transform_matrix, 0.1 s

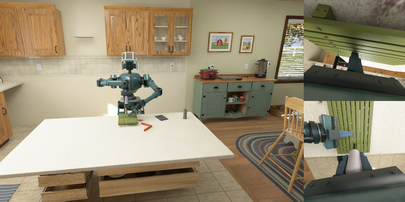R 452 -64 961, 0 0 -100, 18 -98 0, 33. L 506 -43 811, -10 -73 -67, 99 -14 -1, 0. Base. Camera 2499 -85 1568, -95 14 -29, 15 99 0
right matrix: 0.984 0.177 0.005 0.452 0.177 -0.984 -0.002 -0.064 0.004 0.002 -1.000 0.961; gripper: 0.033
left matrix: 0.087 0.991 -0.104 0.506 0.666 -0.136 -0.733 -0.043 -0.741 -0.005 -0.672 0.811; gripper: 0.000
base: 0.000 0.000 0.000

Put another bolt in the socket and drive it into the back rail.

right matrix: 0.984 0.176 0.006 0.453 0.176 -0.984 -0.001 -0.063 0.005 0.002 -1.000 0.961; gripper: 0.001
